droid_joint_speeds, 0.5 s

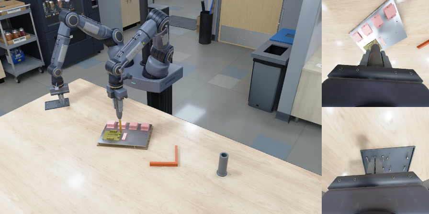R joints -4 55 -23 94 -2 30 117, 490 -269 15, -1 0 -100, 83 -56 -1, 2. L joints 8 35 7 88 -28 58 2, 518 262 189, 1 -1 -100, 18 98 -1, 31. Torso joints 533. Base. Camera 1390 1195 1007, -67 -51 -54, -60 80 -2

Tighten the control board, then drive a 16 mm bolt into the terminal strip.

[0.00, 0.00, 0.00, 0.00, 0.00, 0.00, 0.00, 1.00, -0.02, -0.02, -0.02, -0.01, 0.01, 0.03, 0.07, 1.00, 0.000, 0.000, 0.000, 0.000]
